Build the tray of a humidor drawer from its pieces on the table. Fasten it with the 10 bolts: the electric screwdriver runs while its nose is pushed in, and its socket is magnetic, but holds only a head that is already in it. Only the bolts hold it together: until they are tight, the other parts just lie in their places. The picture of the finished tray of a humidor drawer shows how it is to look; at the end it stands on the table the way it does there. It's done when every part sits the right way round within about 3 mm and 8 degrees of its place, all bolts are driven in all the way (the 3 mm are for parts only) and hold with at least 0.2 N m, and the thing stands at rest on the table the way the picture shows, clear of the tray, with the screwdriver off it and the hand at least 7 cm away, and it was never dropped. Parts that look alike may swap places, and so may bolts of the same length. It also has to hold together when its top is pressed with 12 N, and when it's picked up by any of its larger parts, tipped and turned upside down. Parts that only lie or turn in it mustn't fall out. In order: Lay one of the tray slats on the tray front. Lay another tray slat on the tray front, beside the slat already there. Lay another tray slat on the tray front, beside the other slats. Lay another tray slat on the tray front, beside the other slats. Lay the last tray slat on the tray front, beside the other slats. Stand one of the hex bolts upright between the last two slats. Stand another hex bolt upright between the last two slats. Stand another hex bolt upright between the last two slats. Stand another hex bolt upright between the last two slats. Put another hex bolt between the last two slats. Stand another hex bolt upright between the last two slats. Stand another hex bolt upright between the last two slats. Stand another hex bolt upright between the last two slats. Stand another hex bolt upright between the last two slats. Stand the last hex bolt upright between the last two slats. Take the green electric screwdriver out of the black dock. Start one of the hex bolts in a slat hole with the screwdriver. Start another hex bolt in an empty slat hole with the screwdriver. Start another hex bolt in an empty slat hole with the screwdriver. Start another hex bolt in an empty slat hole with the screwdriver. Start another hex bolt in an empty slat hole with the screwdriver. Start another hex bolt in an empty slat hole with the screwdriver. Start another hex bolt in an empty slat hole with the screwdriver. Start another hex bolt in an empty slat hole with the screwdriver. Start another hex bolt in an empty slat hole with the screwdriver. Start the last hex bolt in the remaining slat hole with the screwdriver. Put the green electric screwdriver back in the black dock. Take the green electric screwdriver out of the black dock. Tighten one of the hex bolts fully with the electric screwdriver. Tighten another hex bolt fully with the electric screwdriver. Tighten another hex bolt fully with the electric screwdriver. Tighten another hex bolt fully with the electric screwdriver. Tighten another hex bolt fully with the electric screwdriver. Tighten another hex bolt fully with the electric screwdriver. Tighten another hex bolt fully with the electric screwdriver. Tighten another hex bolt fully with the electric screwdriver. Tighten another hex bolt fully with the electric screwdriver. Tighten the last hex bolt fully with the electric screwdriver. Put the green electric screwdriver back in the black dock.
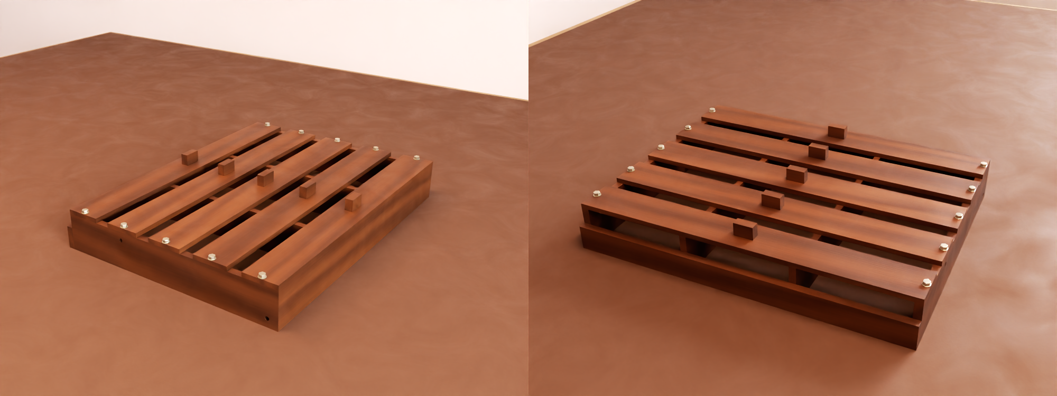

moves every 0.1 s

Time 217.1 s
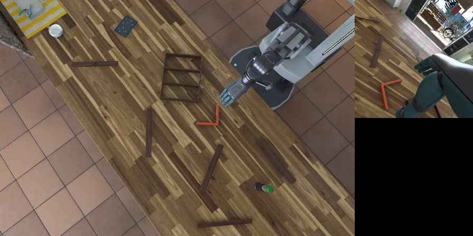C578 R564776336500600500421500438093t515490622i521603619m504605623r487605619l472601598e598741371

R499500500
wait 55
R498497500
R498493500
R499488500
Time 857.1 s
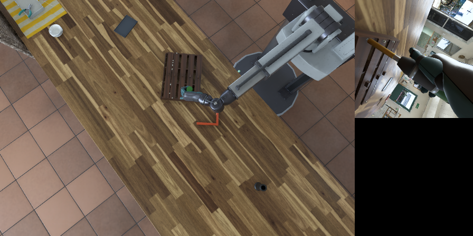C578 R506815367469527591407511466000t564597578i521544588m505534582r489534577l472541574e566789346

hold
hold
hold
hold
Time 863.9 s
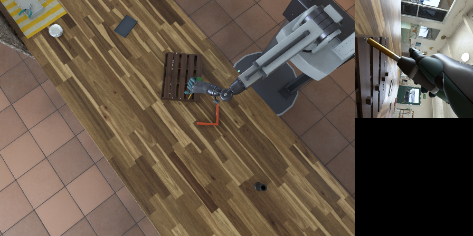C578 R514819377459544580409473468000t564597578i521544587m505534582r489534577l472541574e580794361

R496495496504500496500
R495495495505500495500
R492495492507500493500
R490494489509500491500
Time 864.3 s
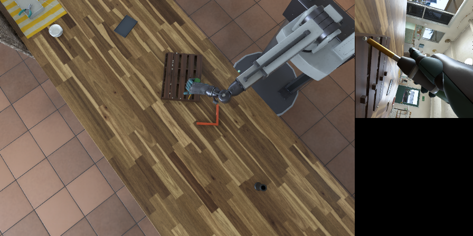C578 R512817375462540583408482466000t564597578i521544587m505534582r489534577l472541574e576791358

R488492486511500489500
R487492486512500488500
R488493487511500490500
R490494489509500492500
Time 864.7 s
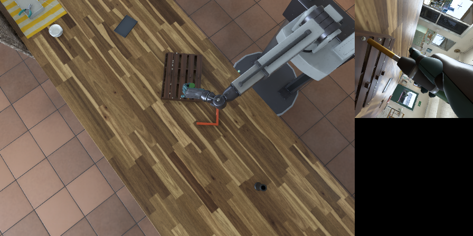C578 R507814370467531589406503465000t564597578i521544587m505534582r489534577l472541574e569788350

R492495492506500494500
R494497496503500496500
R497498498501500498500
hold
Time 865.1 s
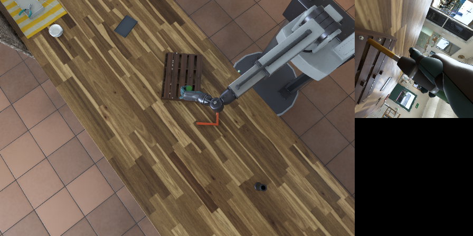C578 R505813367469526591407511466000t564597578i521544587m505534582r489534577l472541574e565787346

hold
hold
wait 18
R498498502
R495496506500502499500
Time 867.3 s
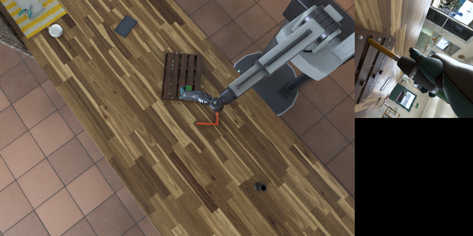C578 R505812368470526592407511466000t564597578i521544587m505534582r489534577l472541574e565787346

R490494512500505499500
R485494517500508500500
R480494523500511500500
R474494529500514500500
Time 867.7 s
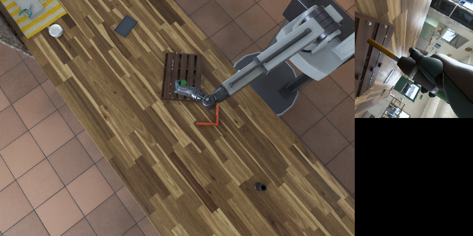C578 R498810376482526595403512479000t564597578i521544587m505534582r489534577l472541574e556785348

R471494532499515500500
R471497534499516500500
R473501532500515500500
R476504526500512500500
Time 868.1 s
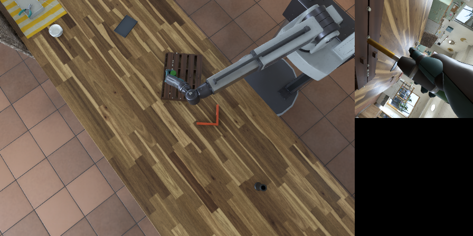C578 R487809390504526596401511501000t564597578i521544587m505534582r489534577l472541574e536785353

R483507518500508500500
R492510508
R498509502
R500505500
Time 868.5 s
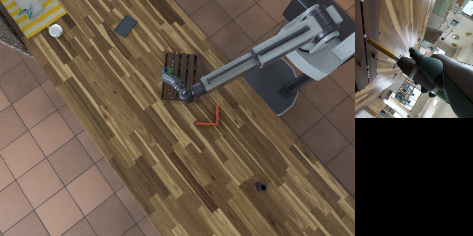C578 R484813394509526596401511506000t564597578i521544587m505534582r489534577l472541574e529788355

hold
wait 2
R500499499499500500500
hold
R500499500
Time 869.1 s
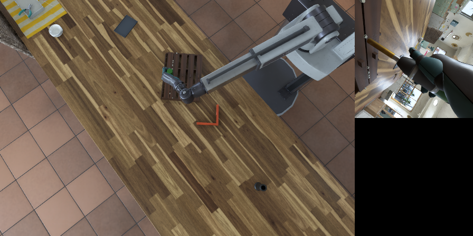C578 R484813394509526596401511506000t564597578i521544587m505534582r489534577l472541574e529788355

hold
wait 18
R499501500500501500500
R498503500500503500500
R499504500499504500500
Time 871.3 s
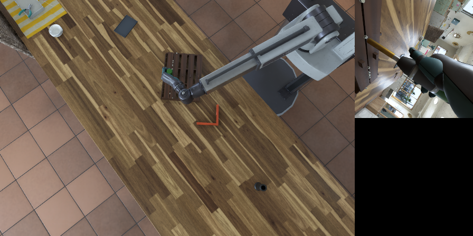C578 R484814394511526596401511509000t564597578i521544587m505534582r489534577l472541574e528789355

R500504500499503500500
R500503500499502500500
R500502500
R499502500
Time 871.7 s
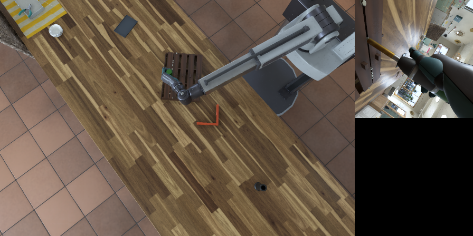C578 R484816394514526595401512511000t564597578i521544587m505534582r489534577l472541574e526790354

R499502499
hold
R500500500
hold
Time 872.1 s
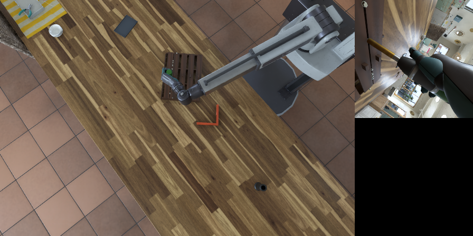C578 R484816394514526595401511511000t564597578i521544587m505534582r489534577l472541574e526791354

hold
hold
hold
hold
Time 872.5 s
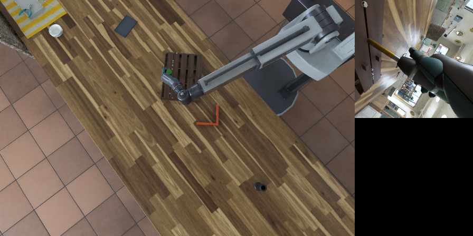C578 R484816394514527595401512511000t564597578i521544587m505534582r489534577l472541574e526791354

hold
hold
hold
hold
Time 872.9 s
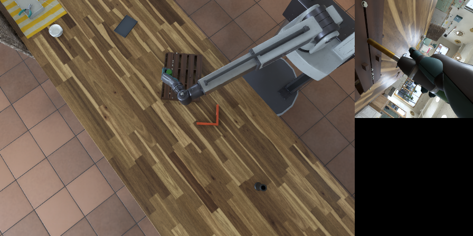C578 R484816394514527595401512511000t564597578i521544587m505534582r489534577l472541574e526791354

hold
hold
hold
hold
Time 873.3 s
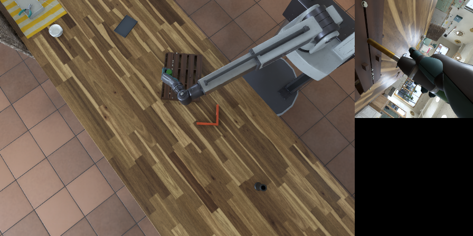C578 R484816394514527595401512511000t564597578i521544587m505534582r489534577l472541574e526791354

hold
hold
hold
hold
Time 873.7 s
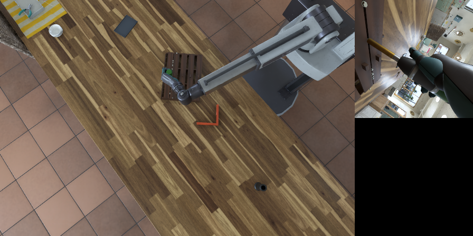C578 R484816394514527595401512511000t564597578i521544587m505534582r489534577l472541574e526791354

hold
hold
hold
hold
hold
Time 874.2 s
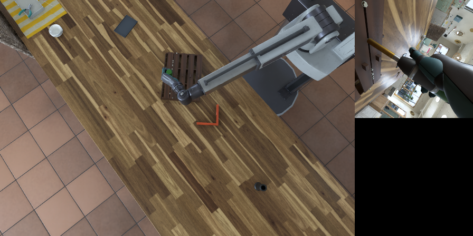C578 R484816394514526595401512511000t564597578i521544587m505534582r489534577l472541574e526791354

hold
R500497499
R500494499
R500489499500501500500
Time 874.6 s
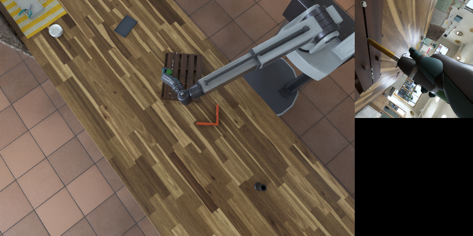C578 R484815393514526595401512511000t564597578i521544587m505534582r489534577l472541574e526790354

R500486500500502500500
R500492500
R500501501500502500500
hold
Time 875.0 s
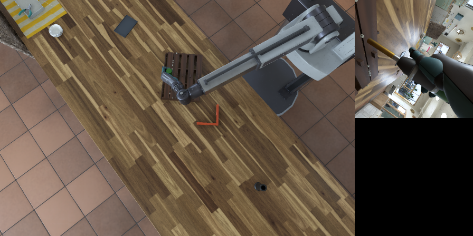C578 R484813393516526595402512514000t564597578i521544587m505534582r489534577l472541574e525788354

R500501500
hold
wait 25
R500500500
R499503500499499500500
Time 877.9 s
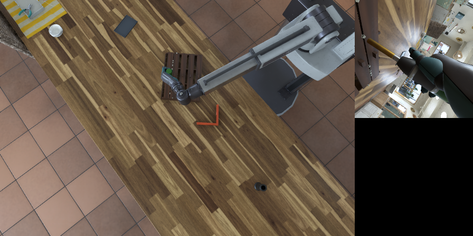C578 R484813393517526595402512514000t564597578i521544587m505534582r489534577l472541574e525788353

R499505500499498500500
R499505500499498500500
R499504500
R499503500
